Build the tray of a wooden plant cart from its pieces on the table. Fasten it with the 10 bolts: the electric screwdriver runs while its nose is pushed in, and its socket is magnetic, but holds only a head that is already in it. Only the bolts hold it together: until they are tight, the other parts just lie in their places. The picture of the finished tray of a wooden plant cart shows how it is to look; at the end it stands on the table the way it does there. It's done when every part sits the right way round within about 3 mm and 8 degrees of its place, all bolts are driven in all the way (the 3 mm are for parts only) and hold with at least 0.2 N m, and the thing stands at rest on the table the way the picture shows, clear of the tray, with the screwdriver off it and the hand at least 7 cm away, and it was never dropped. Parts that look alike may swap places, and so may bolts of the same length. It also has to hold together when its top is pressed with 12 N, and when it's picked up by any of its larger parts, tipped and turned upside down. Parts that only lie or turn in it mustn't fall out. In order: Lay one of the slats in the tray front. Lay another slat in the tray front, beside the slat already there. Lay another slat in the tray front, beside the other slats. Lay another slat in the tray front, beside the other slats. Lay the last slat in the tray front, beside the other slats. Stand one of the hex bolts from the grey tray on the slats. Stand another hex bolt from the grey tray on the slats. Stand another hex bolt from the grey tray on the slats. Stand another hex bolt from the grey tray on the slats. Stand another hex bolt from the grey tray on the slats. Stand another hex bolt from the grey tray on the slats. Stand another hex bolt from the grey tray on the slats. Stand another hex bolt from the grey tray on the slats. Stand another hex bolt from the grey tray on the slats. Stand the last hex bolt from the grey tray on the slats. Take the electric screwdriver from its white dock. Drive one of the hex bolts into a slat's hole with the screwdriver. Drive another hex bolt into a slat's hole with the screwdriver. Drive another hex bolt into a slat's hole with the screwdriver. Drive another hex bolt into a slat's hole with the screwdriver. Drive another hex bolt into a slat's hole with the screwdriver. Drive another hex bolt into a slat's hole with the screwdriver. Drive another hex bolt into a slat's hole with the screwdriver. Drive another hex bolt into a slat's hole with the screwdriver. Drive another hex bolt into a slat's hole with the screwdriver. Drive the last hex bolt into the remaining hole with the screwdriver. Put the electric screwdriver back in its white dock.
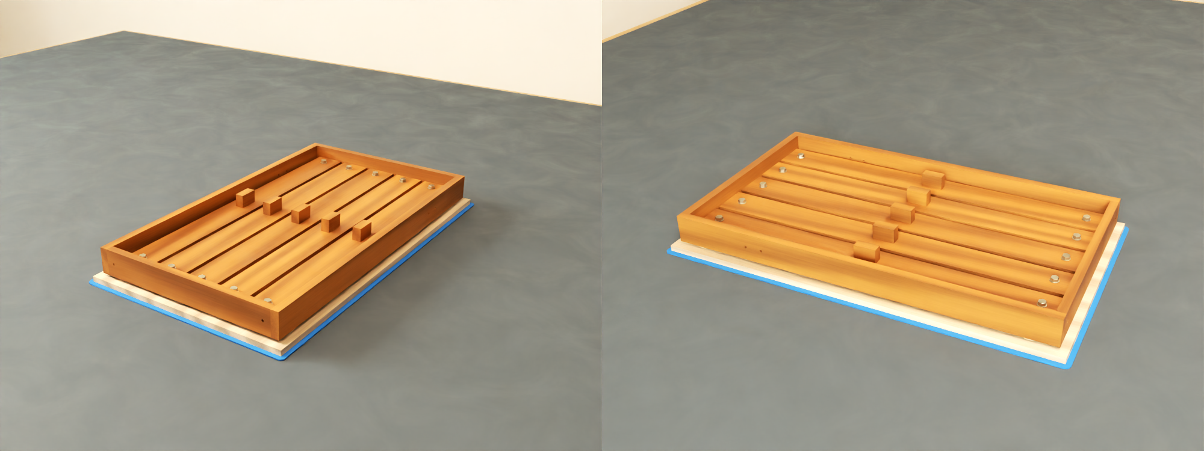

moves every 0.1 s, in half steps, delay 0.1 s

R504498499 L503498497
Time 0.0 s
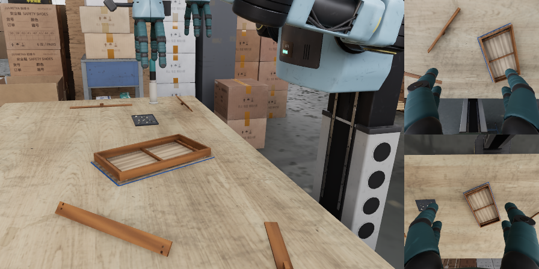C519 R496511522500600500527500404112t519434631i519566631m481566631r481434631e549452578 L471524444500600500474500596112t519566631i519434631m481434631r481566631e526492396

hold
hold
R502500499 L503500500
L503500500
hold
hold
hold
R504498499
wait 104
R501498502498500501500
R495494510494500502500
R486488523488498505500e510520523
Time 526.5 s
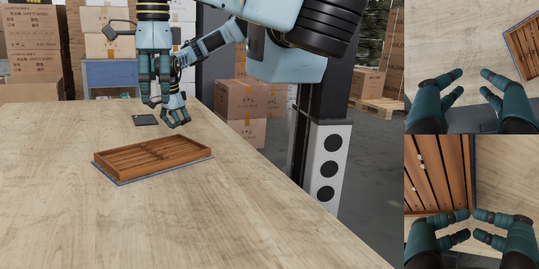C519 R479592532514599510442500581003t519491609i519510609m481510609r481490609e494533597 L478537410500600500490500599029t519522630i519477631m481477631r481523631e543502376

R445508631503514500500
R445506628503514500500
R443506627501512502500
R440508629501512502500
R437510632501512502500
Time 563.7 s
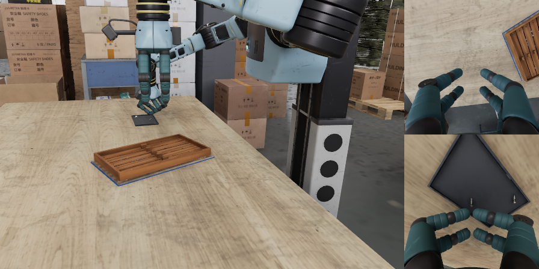C519 R450600602508598516413499550003t519490609i519510609m481510609r481490609e511518619 L478537410500600500490500599029t519522630i519477631m481477631r481523631e543502376

R500514494500504500500
R502514496
R502512499
R502512499
R502510499
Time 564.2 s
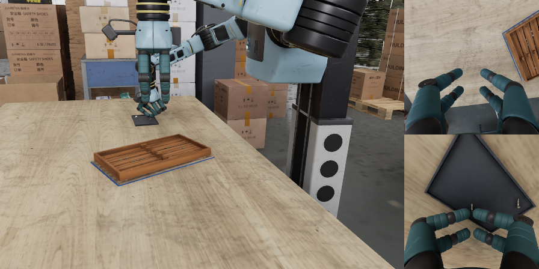C519 R449603601509598516414499551003t519490609i519510609m481510609r481490609e510520618 L478537410500600500490500599029t519522630i519477631m481477631r481523631e543502376

R502510499
R502508499
R503508500
R503506500
R503506500
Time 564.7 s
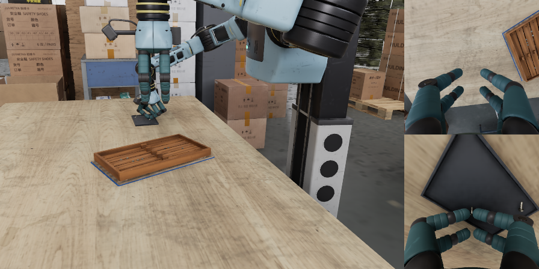C519 R449605601509598516414499551003t519490609i519510609m481510609r481490609e510521617 L478537410500600500490500599029t519522630i519477631m481477631r481523631e543502376

R500506500
R500506500
R503498500
R503498500
Ri500501501
hold
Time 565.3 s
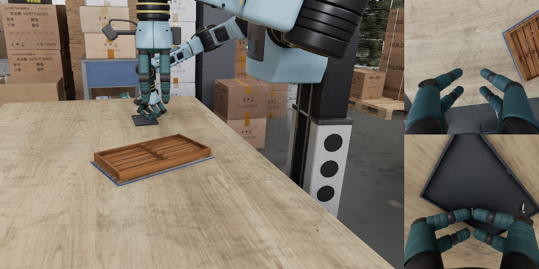C519 R450606601509598516414499551003t519490609i519509609m481510609r481490609e510521617 L478537410500600500490500599029t519522630i519477631m481477631r481523631e543502376

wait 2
Ri500501500
hold
R500500500t500501500i500500501m500499500r500501500
Rt500505500i500495500m500495500r500505500
R498500501
Rt500504500i500495500m500495500r500504500
R500496500t500504497i500494496m500494495r500506495
Rt500508494i500488491m500488490r500512490
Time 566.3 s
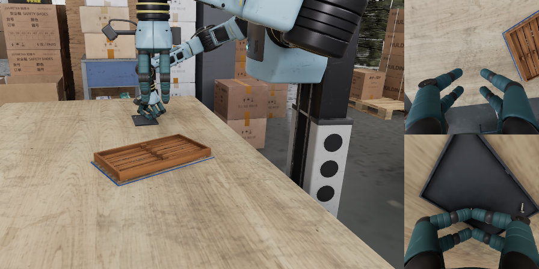C519 R449606601509598516414499551000t519494609i519507609m481507610r481493610e510521617 L478537410500600500490500599029t519522630i519477631m481477631r481523631e543502376

R501500502r500512490
Ri500489491m500489491
R503500500t500507494m500488491r500512491
R503494500t500508494i500488490m500488490r500512490
R503490500t500508493i500488489m500487489r500513489
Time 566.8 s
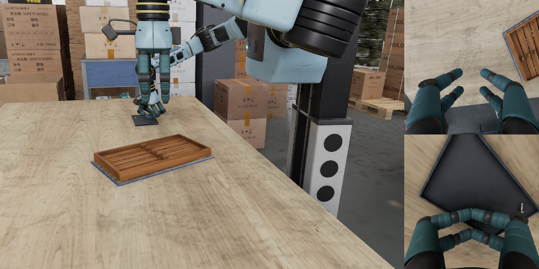C519 R449606601509598516414499551000t519495609i519505609m481505608r481495608e510521617 L478537410500600500490500599029t519522630i519477631m481477631r481523631e543502376

R503484500i500487489
R504480502t500509492i500487488m500486488r500514488
R504474502
R504472505
R504476505
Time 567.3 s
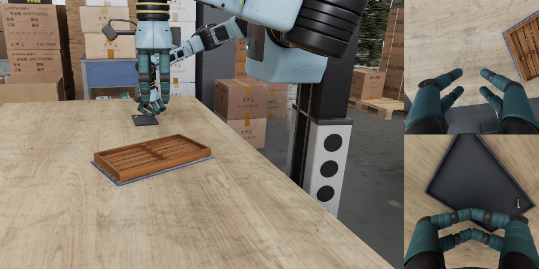C519 R450602601508598516414499551000t519495609i519505609m481505608r481495608e510520618 L478537410500600500490500599029t519522630i519477631m481477631r481523631e543502376

hold
hold
hold
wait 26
R502498499
R503494492
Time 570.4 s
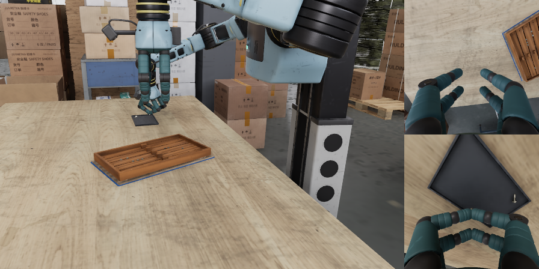C519 R450600602509598516414499551000t519495609i519505609m481505608r481495608e511519619 L478537410500600500490500599029t519522630i519477631m481477631r481523631e543502376

R508488482
R515480468
R522476452500502500500
R531472433499504498500
R538474413499506498500
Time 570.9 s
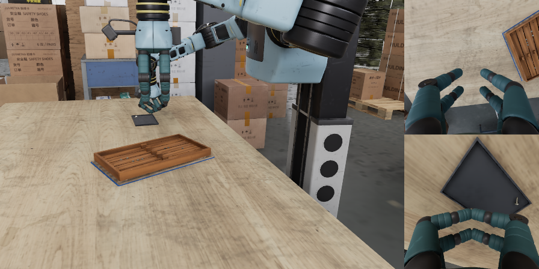C519 R452597596508598516414499552000t519495609i519505609m481505608r481495608e511518619 L478537410500600500490500599029t519522630i519477631m481477631r481523631e543502376

R543478401499508498500
R545486394500510500500
R547492387500512500500
R548496381499512498500
R548498381499514498500
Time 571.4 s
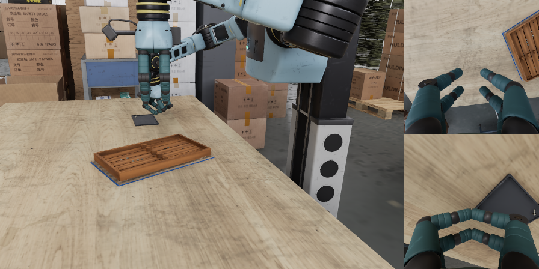C519 R459594577509598515418499557000t519495608i519505608m481505608r481495608e509519618 L478537410500600500490500599029t519522630i519477631m481477631r481523631e543502376

R549498383499514498500
R549498383500514500500
R550498381498514501500
R551498379498514501500
R549498377497514500500
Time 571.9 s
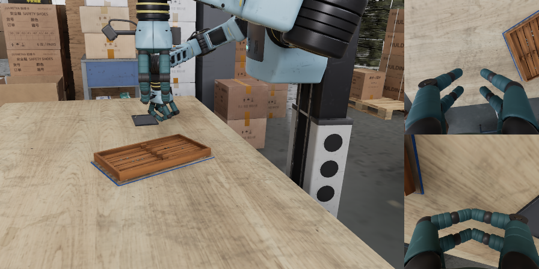C519 R468594553511598514423499564000t519495608i519505608m481505608r481495608e502525610 L478537410500600500490500599029t519522630i519477631m481477631r481523631e543502376

R549498380499512498500
R546496383499512498500e457530423
R548496381499512498500
R548496378498514501500
R549496380498514501500
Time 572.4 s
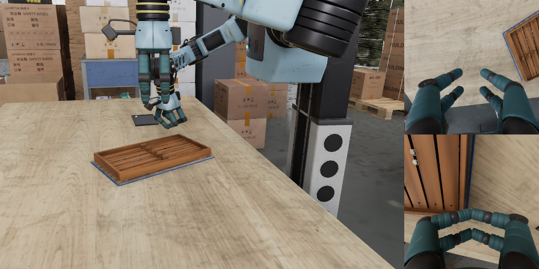C519 R477593529512598513429500571000t519495608i519505608m481505608r481495608e493532596 L478537410500600500490500599029t519522630i519477631m481477631r481523631e543502376

R547500387498514501500
R545502397499512498500
R539506408499510498500
R530508425499508498500
R524510445498506501500
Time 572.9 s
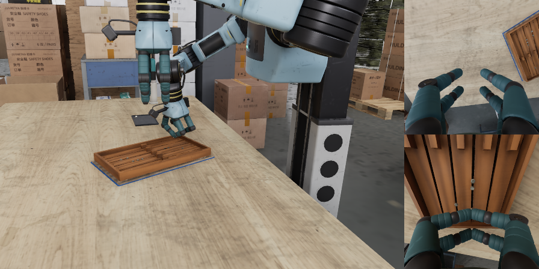C519 R485594508514598512435500576000t519495608i519505608m481505608r481495608e488538578 L478537410500600500490500599029t519522630i519477631m481477631r481523631e543502376

R515510466498504501500
R510510481
hold
hold
hold
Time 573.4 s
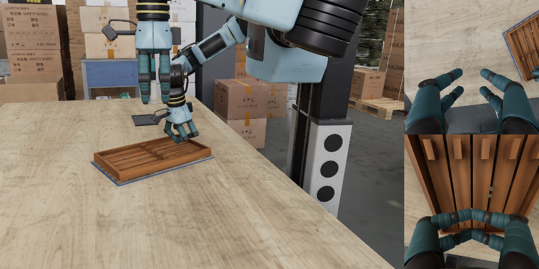C519 R487596501514598511437500578000t519495608i519505608m481505608r481495608e488540571 L478537410500600500490500599029t519522630i519477631m481477631r481523631e543502376

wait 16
R500506503
R501516504
R501522504498502501500
R501524502
R501520502
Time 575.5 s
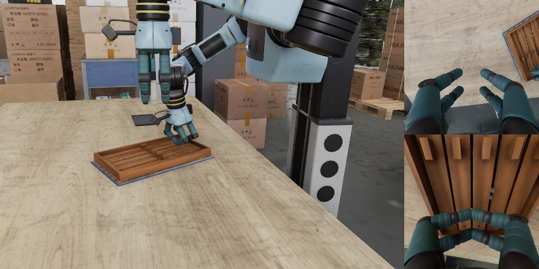C519 R487598501513598511437500578000t519495608i519505608m481505608r481495608e488540571 L478537410500600500490500599029t519522630i519477631m481477631r481523631e543502376

R501516502
R503510503500500500500
hold
hold
R500502503
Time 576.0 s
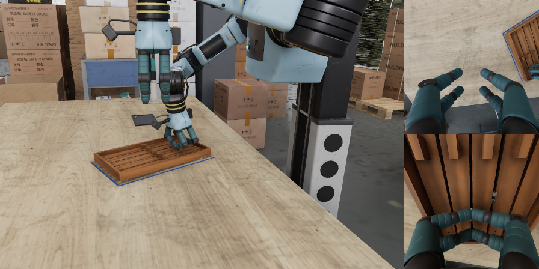C519 R487601501513599511438500578000t519495608i519505608m481505608r481495608e489541572 L478537410500600500490500599029t519522630i519477631m481477631r481523631e543502376

hold
R501500502
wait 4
Rt500506495i500490492m500490492r500510492
Rt500502499i500497498m500497498r500503498
Rt500499500i500501500m500501500r500499500
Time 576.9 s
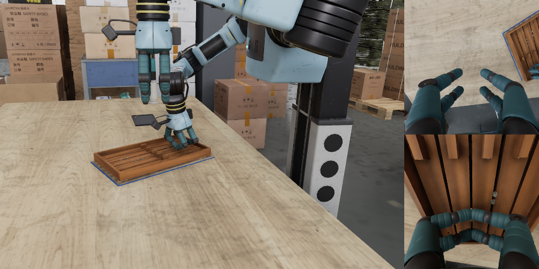C519 R487601502513599511438500578000t519495608i519505608m481505609r481495609e489541571 L478537410500600500490500599029t519522630i519477631m481477631r481523631e543502376

Rt500496500i500504500m500503500r500497500
Rt500494500i500506500m500505500r500495500
Rt500494500i500506500m500505500r500495500
hold
Rr500497500
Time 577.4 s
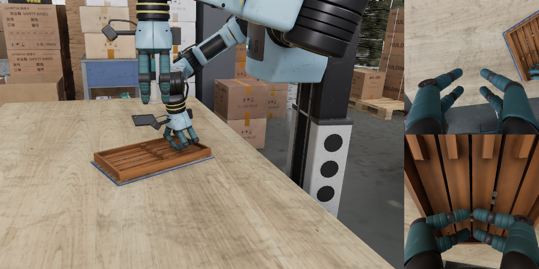C519 R487601502513599511438500578006t519489609i519511609m481511609r481490609e489541571 L478537410500600500490500599029t519522630i519477631m481477631r481523631e543502376

hold
Rm500501500
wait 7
R501498502
R500494503
R500488503
R503478503
R505470503
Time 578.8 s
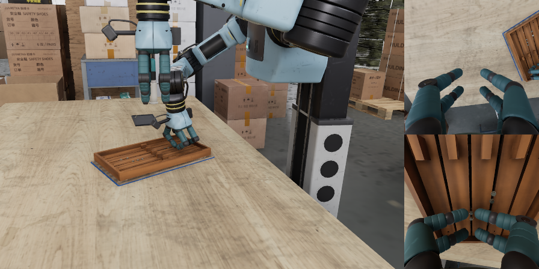C519 R486600502513599511438500578008t519488609i519512609m481513609r481487609e488541572 L478537410500600500490500599029t519522630i519477631m481477631r481523631e543502376

R508464506
R509466508
R507474508
R504486505
hold
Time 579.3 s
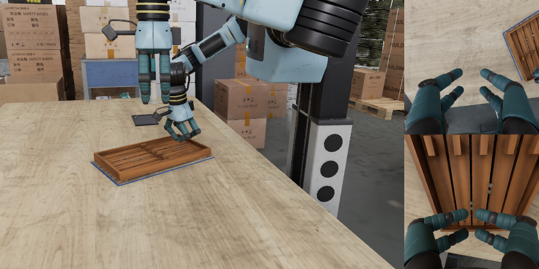C519 R488594502513599511438500578008t519488609i519512609m481513609r481487609e488539573 L478537410500600500490500599029t519522630i519477631m481477631r481523631e543502376

hold
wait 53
R498498510
R492496521t500502500i500498500m500497500r500502500
R479494545t500502499i500497498m500497498r500503498
R466494570t500505497i500492495m500492495r500508495
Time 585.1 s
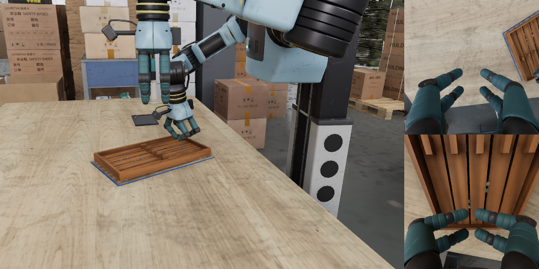C519 R487594504513599511438500578007t519489609i519511609m481512609r481488609e487539574 L478537410500600500490500599029t519522630i519477631m481477631r481523631e543502376

R452494597500498500500t500507495i500488492m500488491r500512491
R446494614501496502500t500500502i500501502m500501502r500499502
R441498621501492502500t500497503
R438502623503488503500m500504503
R435504623503486503500
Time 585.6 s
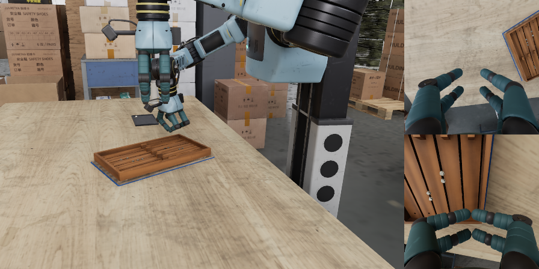C519 R478593523512599511436500577002t519491609i519508608m481509608r481491608e490534589 L478537410500600500490500599029t519522630i519477631m481477631r481523631e543502376

R434506625503484503500
R433508627503484503500
R433508630503482503500
R435506632503484503500
R435504632503484503500
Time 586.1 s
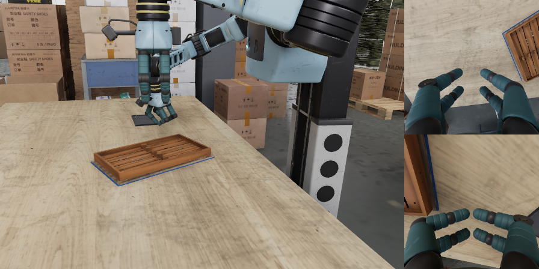C519 R465594548510599513428498569004t519490609i519510609m481510609r481490609e497527604 L478537410500600500490500599029t519522630i519477631m481477631r481523631e543502376

R433504630504484505500
R433502630504482505500
R430504630504482505500
R430504630504482505500
R432506632503484503500
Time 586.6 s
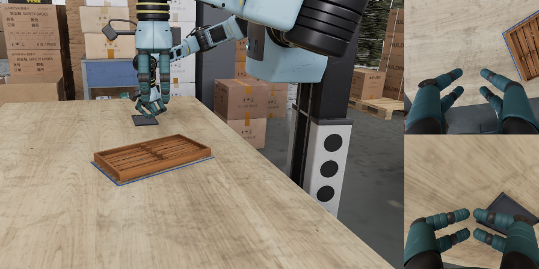C519 R451595573506599516420495560004t519490609i519510609m481510609r481490609e503522612 L478537410500600500490500599029t519522630i519477631m481477631r481523631e543502376

R433506633504484505500
R432506632504484505500
R431506627504484505500
R439508612504486505500
R453512595503488503500
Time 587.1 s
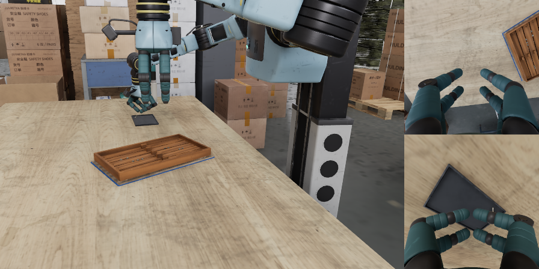C519 R438597599503598518415493551004t519490609i519510609m481510609r481490609e505520614 L478537410500600500490500599029t519522630i519477631m481477631r481523631e543502376

R469514567503490503500
R483514541
R492510521
hold
hold
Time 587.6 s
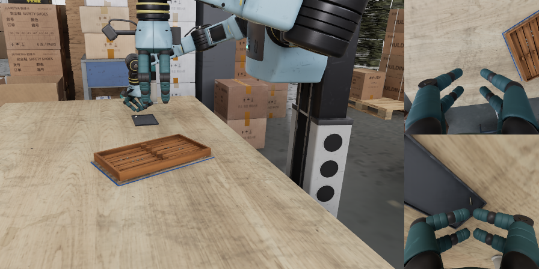C519 R433599611501598519412492547004t519490609i519510609m481510609r481490609e503521613 L478537410500600500490500599029t519522630i519477631m481477631r481523631e543502376

hold
R502500499
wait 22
R503502497500504500500
R502504493501512502500
R501508492501518502500
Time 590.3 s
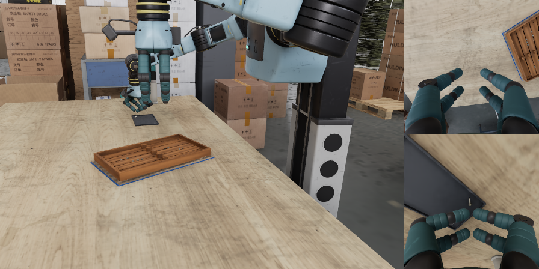C519 R433600610501598519412491548004t519490609i519510609m481510609r481490609e503521612 L478537410500600500490500599029t519522630i519477631m481477631r481523631e543502376

R499508490501520502500
R501510492500516500500
R502512496
R503512497
R503512500
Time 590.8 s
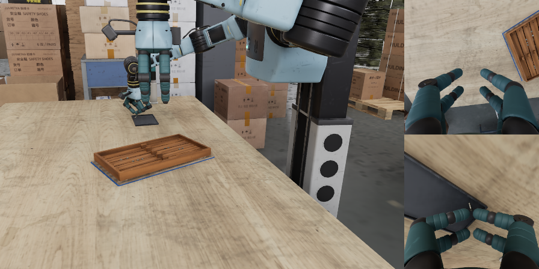C519 R432602609503598520418491556004t519490609i519510609m481510609r481490609e501522611 L478537410500600500490500599029t519522630i519477631m481477631r481523631e543502376

R503512500
R501510502
R503508500
R503506500
R503506500
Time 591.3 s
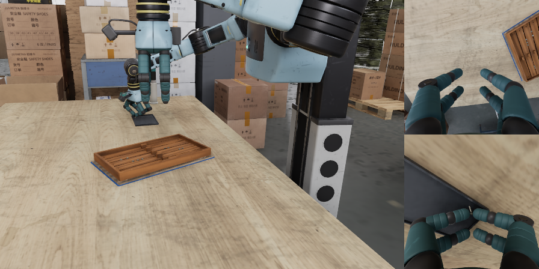C519 R432604609503598520418491557004t519490609i519510609m481510609r481490609e501523610 L478537410500600500490500599029t519522630i519477631m481477631r481523631e543502376

hold
R501504502
R501504502
R501506502
R503506500
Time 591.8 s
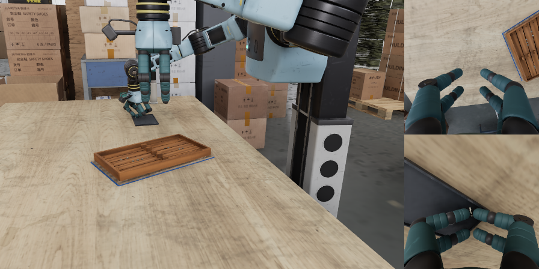C519 R433605609503598520418491557004t519490609i519510609m481510609r481490609e501524610 L478537410500600500490500599029t519522630i519477631m481477631r481523631e543502376

R503498500
R502498499
hold
R500498500
Rt500500501
hold
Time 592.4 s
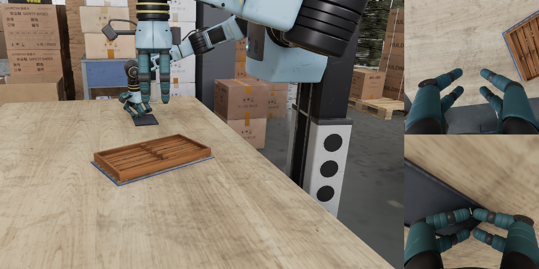C519 R433605609503598520418491557004t519490609i519510609m481510609r481490609e501524610 L478537410500600500490500599029t519522630i519477631m481477631r481523631e543502376

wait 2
Rt500501500i500499500m500499500r500501500
R503500500t500505500i500495500m500495500r500505500
R504500499t500505500
Rt500504500i500495500m500495500r500505500
R504500499t500504497i500494496m500494496r500506496
Rt500506495i500491493m500491493r500510492
Rt500504497i500494495m500493494r500508494
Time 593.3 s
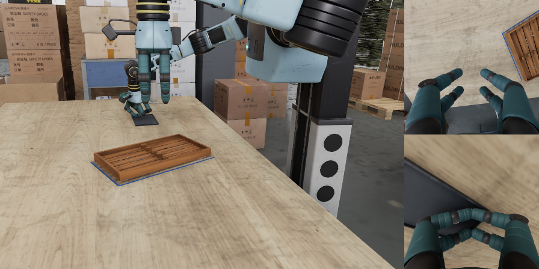C519 R433605609503598520418491557000t519495609i519505609m481506610r481493610e501524610 L478537410500600500490500599029t519522630i519477631m481477631r481523631e543502376

Rt500505497i500493495m500492495r500508494
R503498500t500505496i500492494m500492494r500508494
R503494500m500491494r500509493
R502490499t500506495i500491493m500491493
R501484502r500510492
R501478504t500507495i500490492m500490492
